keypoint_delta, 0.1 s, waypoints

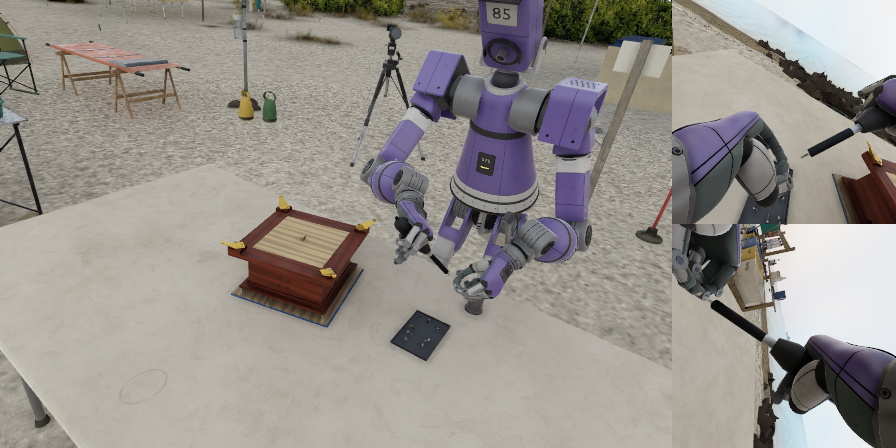R 175 522 783, -50 64 -58, 48 -35 -80, 0, tips 12 50 118, 20 32 117, 6 41 73, -10 38 71. L 317 605 824, -81 53 26, 18 -19 96, 0, tips 18 -40 106, 19 -51 107, 7 -44 69, -10 -41 61. Base. Camera 763, 4 49 87, 100 -7 0

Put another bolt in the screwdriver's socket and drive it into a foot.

R456460510502502501501501501t517520488i502490493m500501497r500501494 L466497502551556500546554492t500506501i499492501m500501505r500501505 B500500500
